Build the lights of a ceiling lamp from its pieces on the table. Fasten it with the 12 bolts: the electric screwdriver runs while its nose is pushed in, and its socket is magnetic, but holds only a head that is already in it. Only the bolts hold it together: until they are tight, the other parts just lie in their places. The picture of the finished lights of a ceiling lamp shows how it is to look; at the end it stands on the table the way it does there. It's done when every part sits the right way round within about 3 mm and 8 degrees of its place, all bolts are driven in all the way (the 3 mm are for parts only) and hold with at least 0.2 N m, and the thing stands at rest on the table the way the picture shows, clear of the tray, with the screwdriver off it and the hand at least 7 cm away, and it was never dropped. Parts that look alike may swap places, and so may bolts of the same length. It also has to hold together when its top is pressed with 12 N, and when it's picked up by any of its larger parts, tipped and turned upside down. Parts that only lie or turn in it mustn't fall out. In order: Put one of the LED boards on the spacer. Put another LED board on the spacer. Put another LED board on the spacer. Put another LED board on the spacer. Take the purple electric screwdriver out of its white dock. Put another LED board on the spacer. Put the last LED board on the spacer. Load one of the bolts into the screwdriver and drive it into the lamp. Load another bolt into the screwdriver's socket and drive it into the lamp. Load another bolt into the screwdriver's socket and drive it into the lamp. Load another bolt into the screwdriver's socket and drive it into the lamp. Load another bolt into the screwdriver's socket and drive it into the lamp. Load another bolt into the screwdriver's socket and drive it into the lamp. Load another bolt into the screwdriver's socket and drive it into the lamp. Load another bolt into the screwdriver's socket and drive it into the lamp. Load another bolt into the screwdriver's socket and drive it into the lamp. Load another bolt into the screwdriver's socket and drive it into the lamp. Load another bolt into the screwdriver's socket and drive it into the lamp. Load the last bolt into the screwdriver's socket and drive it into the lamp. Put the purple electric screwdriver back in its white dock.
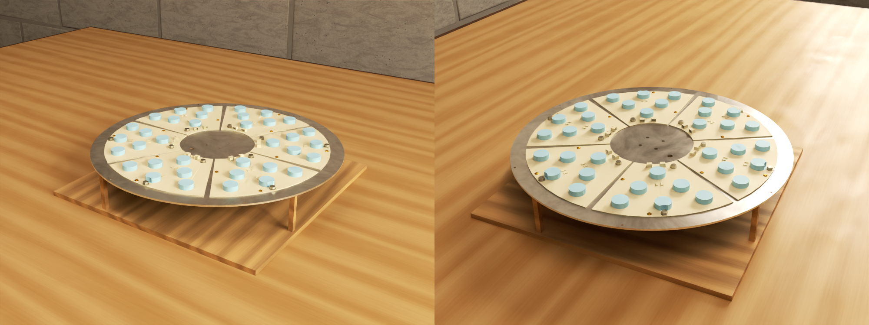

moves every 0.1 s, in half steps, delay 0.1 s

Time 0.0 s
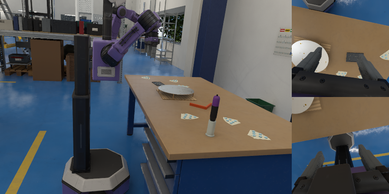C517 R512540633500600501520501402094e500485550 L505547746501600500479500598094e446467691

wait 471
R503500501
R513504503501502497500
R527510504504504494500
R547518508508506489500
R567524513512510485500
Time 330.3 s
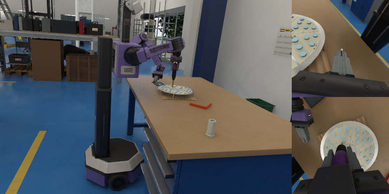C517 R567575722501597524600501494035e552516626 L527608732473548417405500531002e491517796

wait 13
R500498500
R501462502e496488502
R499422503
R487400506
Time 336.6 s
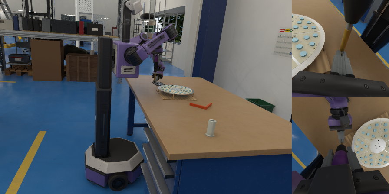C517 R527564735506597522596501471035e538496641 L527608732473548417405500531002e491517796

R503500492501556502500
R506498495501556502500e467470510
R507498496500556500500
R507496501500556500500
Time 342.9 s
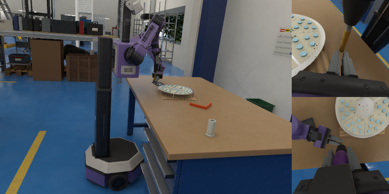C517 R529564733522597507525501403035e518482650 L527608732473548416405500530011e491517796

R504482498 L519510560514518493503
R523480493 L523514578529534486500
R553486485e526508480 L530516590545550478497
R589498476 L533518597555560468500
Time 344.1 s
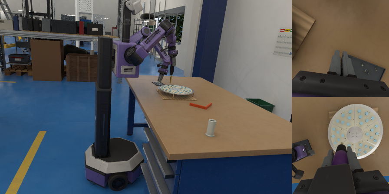C517 R567565724521597507525502403035e533491641 L540615770476596485453502588008e495502781

R588528474 L556504590519574426500
R550532484 L555510582512570427500
R521528494 L550520573505566430500
R506518499 L539530556501552444500
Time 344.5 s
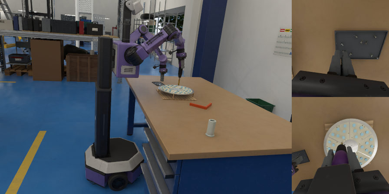C517 R583569719521597507525502403035e539497640 L549617784510600499489502599008e487499787

R500512500 L524536535499536462500
L513532518
R499502498 L507522505
hold
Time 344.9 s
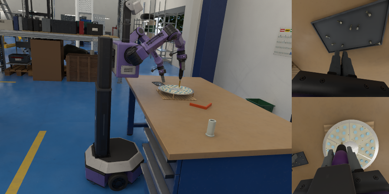C517 R584572719522597507525501403035e540498640 L554622792533594495513501599008e481506797

L502504499501500497500
hold
L498500501
hold
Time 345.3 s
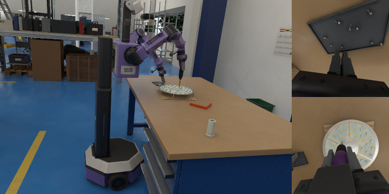C517 R584572719522597507525502403035e540498640 L555623792534594495513501599008e482506797

hold
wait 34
L499500498
R497498499 L497506499
R496498500 L496510500
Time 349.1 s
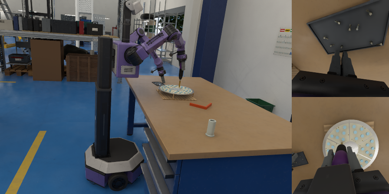C517 R584572719522597507525502403035e540498640 L554623792534594495513501599008e482506797

R493500499 L496514500
Re504504498 L497516499
L499514498
L499512498
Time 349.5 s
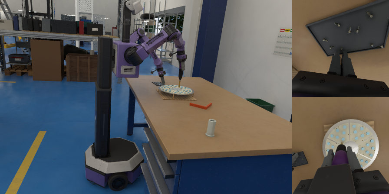C517 R584573719522597507525501403035e540497640 L554625792534594495513501599008e483507796

hold
R500498500
R500500500
R502500499499500503500
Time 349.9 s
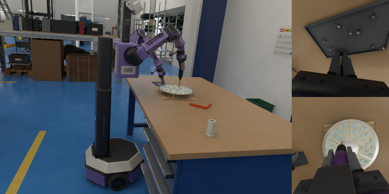C517 R584573719522597507525502403035e540498640 L554626791535594495513500599008e484507796

hold
hold
hold
hold
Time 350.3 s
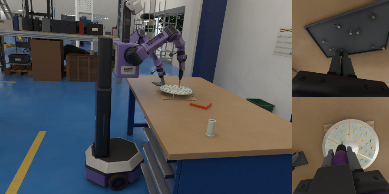C517 R584573719521597507525502403035e540498640 L554626791535594495513500599008e484507796

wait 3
L497502499500500500492
R498498501
R498500501
R498502501
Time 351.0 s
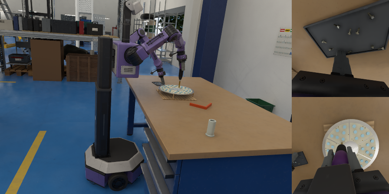C517 R584573719522597507525502403035e540498640 L554626792535594495513500599000e484507796

hold
R497502499
hold
hold
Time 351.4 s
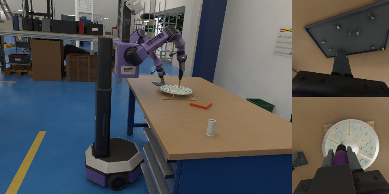C517 R584573719522597507525501403035e540499640 L554626792535594495513500599000e484507796

hold
hold
hold
hold
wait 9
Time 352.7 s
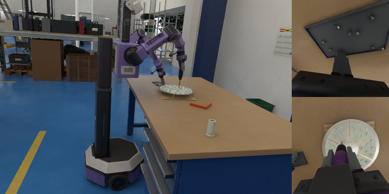C517 R584573719522597507525502403035e540498640 L554626792535594495513500599000e484507796

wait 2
R500502500 L500498500
R500506500 L500488500
R500510500 L500476500499498503500
R500514500 L500458500499490503500
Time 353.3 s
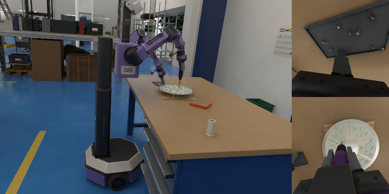C517 R584574719522597507525501403035e540499640 L554626792535594495513500599000e483507796

R500514500 L498452501500476504514
L496460502499450507508e523444439
L496472502499428512500
L494486501498412514500
